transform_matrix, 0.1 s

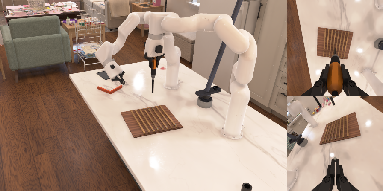R 472 -323 893, -27 82 -50, 88 0 -47, 2. L 410 -8 1132, 1 -3 -100, -100 0 -1, 27. Camera 1141 1253 1740, -41 -77 -49, -89 46 2
right matrix: 0.386 0.881 -0.272 0.472 0.571 0.004 0.821 -0.323 0.725 -0.472 -0.502 0.893; gripper: 0.002
left matrix: 0.000 -1.000 0.007 0.410 -1.000 0.000 -0.027 -0.008 0.027 -0.007 -1.000 1.132; gripper: 0.027

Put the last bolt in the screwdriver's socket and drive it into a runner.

right matrix: 0.359 0.892 -0.275 0.471 0.569 0.024 0.822 -0.322 0.740 -0.452 -0.499 0.893; gripper: 0.000
left matrix: 0.000 -1.000 0.007 0.410 -1.000 0.000 -0.027 -0.008 0.027 -0.007 -1.000 1.133; gripper: 0.001
